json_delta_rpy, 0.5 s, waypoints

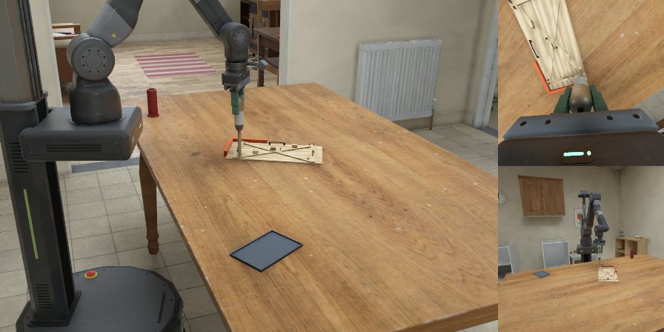R 474 97 932, 3 0 -100, -35 -94 -1, 35. Base. Camera 452 -1508 1420, 3 92 -39, 100 -3 0

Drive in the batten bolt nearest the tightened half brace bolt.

{"arm": {"position": {"x": 32.4, "y": 12.0, "z": -2.9}, "rotation": {"roll": -4.3, "pitch": 11.3, "yaw": -0.4}, "grip": 0.01}, "base": {"forward": 0.3, "left": -0.7, "turn_left": 0.0}}
